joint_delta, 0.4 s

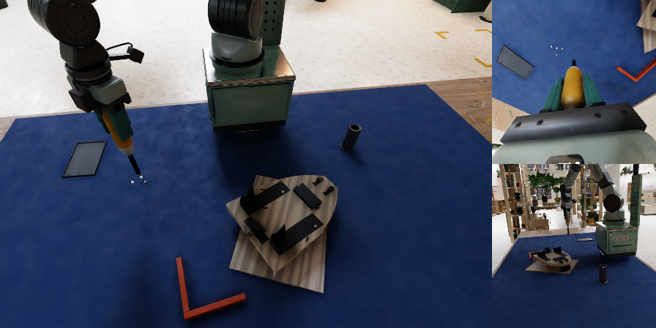R joints 33 23 -15 118 8 41 -13, 285 -323 260, 0 0 -100, 64 77 -1, 35. Camera 740 -129 633, -65 12 -75, 16 99 2

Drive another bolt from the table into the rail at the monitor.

R408456542505468528530466
